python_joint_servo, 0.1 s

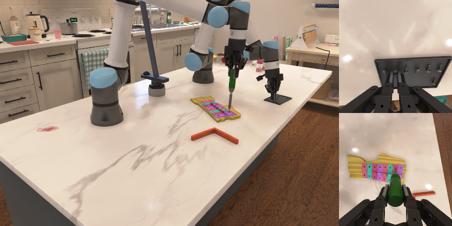R joints 32 14 94 107 90 -35, 473 -6 215, -1 -1 -100, 92 -39 0, 29. L joints -8 17 129 160 85 -20, 570 340 31, 24 -5 -97, 21 98 0, 7. Camera 979 -1115 516, -57 72 -39, 78 62 1
right.servo_j([0.557, 0.237, 1.643, 1.865, 1.571, -0.615])
right.gripper.move(0.029)
left.servo_j([-0.148, 0.302, 2.260, 2.790, 1.485, -0.346])
left.gripper.move(0.007)

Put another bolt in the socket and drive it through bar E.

right.servo_j([0.556, 0.239, 1.642, 1.866, 1.571, -0.615])
right.gripper.move(0.000)
left.servo_j([-0.147, 0.304, 2.261, 2.793, 1.485, -0.345])
left.gripper.move(0.008)
